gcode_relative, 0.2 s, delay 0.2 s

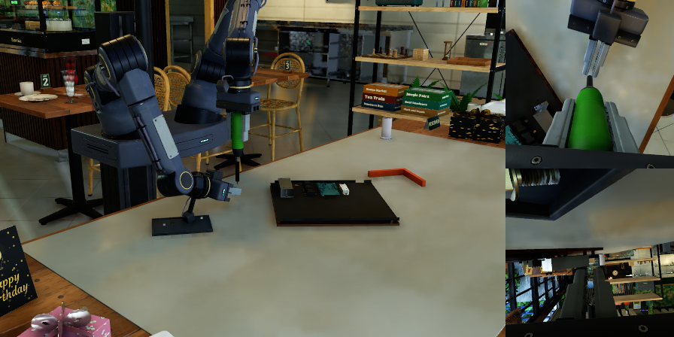R 439 -75 45, 0 94 -35, -100 0 1, 7. L 440 -62 199, -1 -1 -100, -98 -18 1, 31. Base. Camera 1395 -1073 546, -63 71 -30, 75 67 1

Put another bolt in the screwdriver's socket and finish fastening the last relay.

T1 G91 G1 X-1.5 Y-8.8 Z-0.4 A-3.0 B-8.5 C4.4 S8.6
T2 G91 G1 X6.2 Y20.9 Z-0.7 A0.1 B0.1 C0.5 S0.4
